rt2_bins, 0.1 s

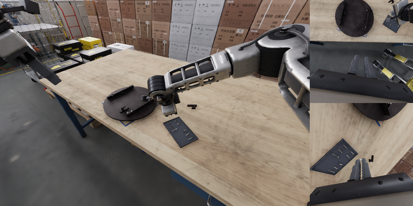R 505 -194 92, 35 -45 -82, 91 -7 42, 6. L 476 185 308, 18 -29 -94, -85 -52 0, 16. Base. Head -13 40. Camera 123 -19 469, 75 -17 -64, -22 -97 0

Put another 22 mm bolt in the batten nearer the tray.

0 134 132 130 139 124 122 255 128 128 128 128 128 128 218 128 128 128 128 128
